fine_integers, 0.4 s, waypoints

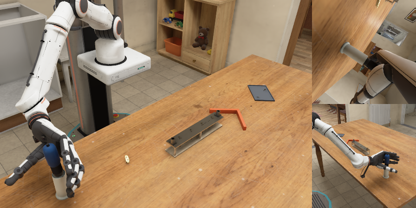R 651 -648 118, 63 -75 -20, 75 65 -13, 136, tips 22 -16 175, 30 149 177, 6 149 178, -18 150 173, -39 142 148. Base. Camera 1228 -779 717, -60 58 -55, 69 73 1
65143,-64811,11846,6659,17032,-7221,13630,2160,-1563,17521,3010,14863,17692,599,14913,17757,-1781,14981,17293,-3880,14241,14826,0,0,0

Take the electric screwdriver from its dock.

66413,-66093,11663,6650,17020,-7215,13630,2152,-1488,17518,2962,14798,17661,601,14929,17756,-1783,14978,17296,-3981,14685,14557,-3,5,-1
